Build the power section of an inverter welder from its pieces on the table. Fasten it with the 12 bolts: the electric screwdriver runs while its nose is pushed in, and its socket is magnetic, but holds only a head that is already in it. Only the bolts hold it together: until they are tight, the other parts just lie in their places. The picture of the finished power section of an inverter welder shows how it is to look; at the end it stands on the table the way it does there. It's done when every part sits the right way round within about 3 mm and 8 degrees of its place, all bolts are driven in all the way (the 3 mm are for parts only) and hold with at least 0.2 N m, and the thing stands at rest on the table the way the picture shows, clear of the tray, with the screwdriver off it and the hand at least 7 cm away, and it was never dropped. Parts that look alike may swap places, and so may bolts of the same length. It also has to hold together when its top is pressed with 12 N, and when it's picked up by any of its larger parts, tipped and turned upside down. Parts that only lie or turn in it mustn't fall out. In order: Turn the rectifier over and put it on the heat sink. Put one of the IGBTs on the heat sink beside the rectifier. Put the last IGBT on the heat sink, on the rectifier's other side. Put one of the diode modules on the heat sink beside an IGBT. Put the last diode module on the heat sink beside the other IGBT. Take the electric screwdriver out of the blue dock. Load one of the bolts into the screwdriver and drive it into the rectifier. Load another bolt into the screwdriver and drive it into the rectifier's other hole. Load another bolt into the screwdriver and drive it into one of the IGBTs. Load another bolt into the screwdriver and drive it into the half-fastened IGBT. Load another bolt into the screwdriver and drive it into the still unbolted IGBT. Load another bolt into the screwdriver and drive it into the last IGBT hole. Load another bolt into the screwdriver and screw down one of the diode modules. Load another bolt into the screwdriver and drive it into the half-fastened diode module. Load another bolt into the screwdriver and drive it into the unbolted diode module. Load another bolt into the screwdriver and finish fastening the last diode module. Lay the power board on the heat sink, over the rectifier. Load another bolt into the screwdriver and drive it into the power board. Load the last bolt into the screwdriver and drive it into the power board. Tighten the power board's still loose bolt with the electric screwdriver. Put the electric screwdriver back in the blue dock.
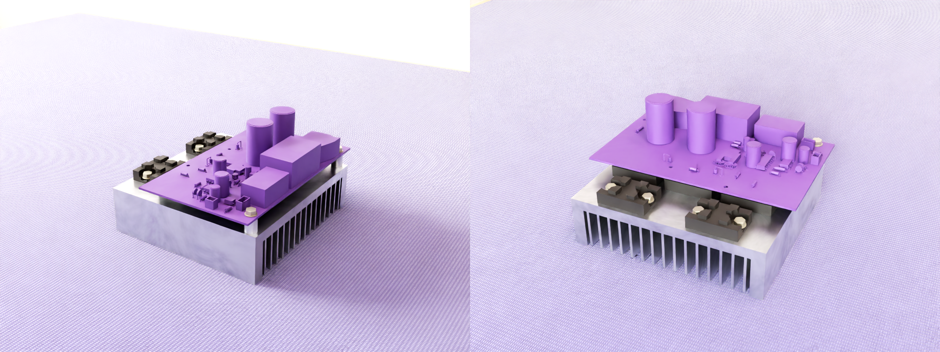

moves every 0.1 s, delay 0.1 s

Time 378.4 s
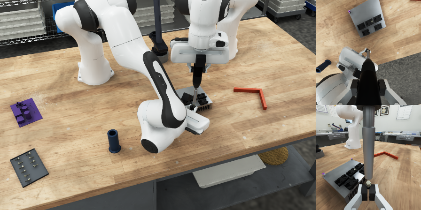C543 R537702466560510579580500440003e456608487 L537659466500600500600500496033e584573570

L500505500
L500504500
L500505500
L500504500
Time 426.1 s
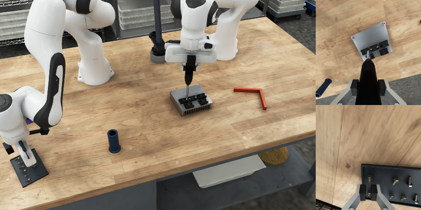C543 R373725424492599511557513419008e424593488 L532677494500600500600500496033e583567584

R500506500 L500503500
R500504500 L500503500
L500503501
R500501500 L500503501
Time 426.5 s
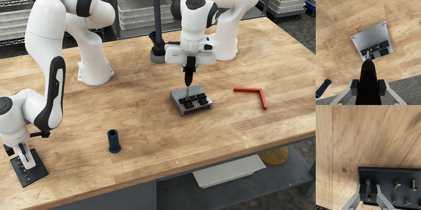C543 R373727424493599511556514418008e423595487 L532679494500600500600500496033e583567583

L499503500
R500501500 L499502500
R501501499
R502500498
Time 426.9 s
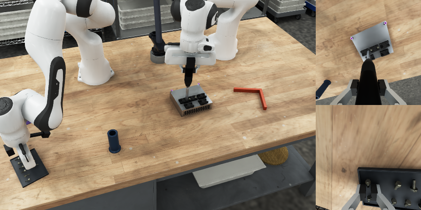C543 R373728424493599511556514418008e423595487 L532679494500600500600500496033e582568582

R502500497498501499500
R502501498496501498500 L500501500
R501501499495501497500
R501501499494501496500
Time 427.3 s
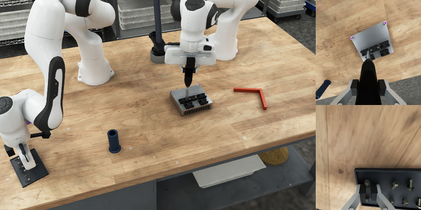C543 R374728423494600508555510417008e423595487 L532679494500600500600500496033e582568582

R501501499494502496500
R500500499495502497500
R500500499497500498500
R499500500499500499500
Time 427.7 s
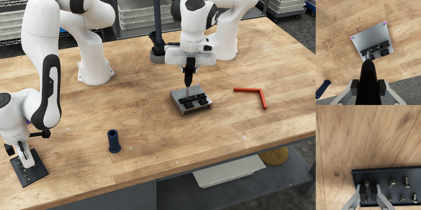C543 R374728423500600500554500416008e418593488 L532679494500600500600500496033e582568582

hold
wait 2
R500500501500500500497
L500502500
R500500500 L501503500
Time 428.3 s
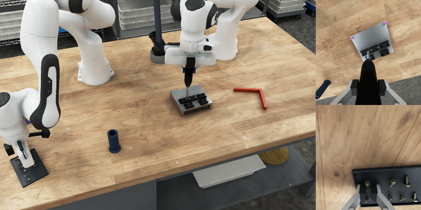C543 R374728423500600500554500416008e418593488 L532679494500600500600500496033e582568582

L501505500
L500506500
L500507501
hold
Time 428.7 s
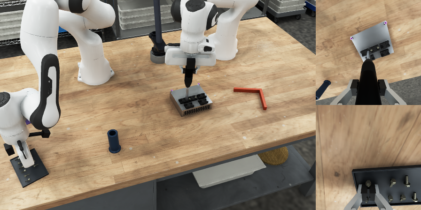C543 R374728423500600500554500416003e418593488 L532680494500600500600500496033e582568582

L501506501
L500506500
L500507500
hold
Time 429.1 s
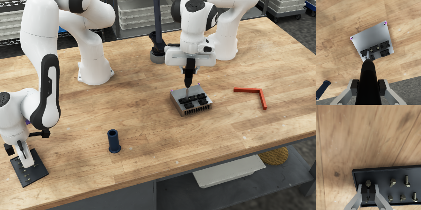C543 R374728423500600500554500416003e418593488 L532680494500600501600500496033e582568581

R500498500
R500497500
R500493499
R500490500
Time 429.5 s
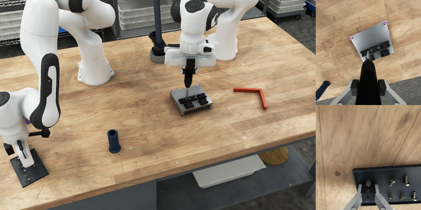C543 R374727423500600500554500416003e418592489 L532681494500600501600500496033e582568581

R501487500
R501488501
R501490499 L501506500
R499492499 L501507500
